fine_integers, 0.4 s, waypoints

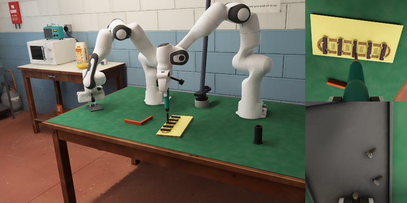R 330 -744 16, 0 0 -100, 77 -64 0, 10. L 434 -23 212, 0 0 -100, 94 33 0, 34. Camera 1935 900 729, -79 -54 -30, -54 84 -7
33000,-74357,1635,-28418,-13369,-2,1001,43368,-2349,21202,-18143,-25621,-22,3410

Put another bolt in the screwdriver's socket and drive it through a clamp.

32893,-74392,1603,-28416,-13368,-2,1001,43390,-2361,21045,-18134,-25634,-16,107
